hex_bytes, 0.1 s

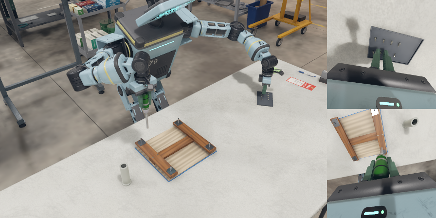R -118 790 1095, 0 100 0, -79 0 -61, 31. L 588 1088 1589, 0 100 0, -25 0 -97, 10. Base. Camera 1122, -3 60 80, 100 4 0

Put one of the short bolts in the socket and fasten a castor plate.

800800800800800800FFF7F97F781B800800800E8E800800800
